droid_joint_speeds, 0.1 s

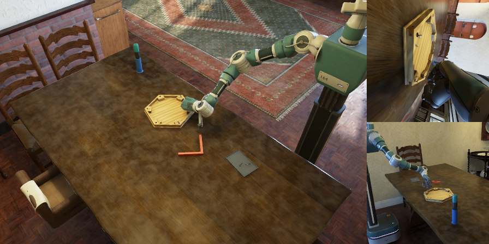R joints 26 54 -48 67 7 -91 53, 390 -593 827, -66 -47 -58, 59 -80 -3, 5, tips 17 32 107, 18 62 108, 6 43 74, -10 40 66, -22 39 59. Torso joints 792. Base. Camera 1261 322 2011, -46 -52 -72, -73 68 -2

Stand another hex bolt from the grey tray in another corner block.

[0.02, 0.09, 0.05, 0.19, 0.04, -0.14, -0.07, 0.95, 0.000, 0.000, 0.000, 0.000, 0.000, 0.000, 0.000, 0.000, 0.000, 0.000, 0.000, 0.000, 0.000, 0.000, 0.000, 0.000, 0.000, 0.000, 0.00]
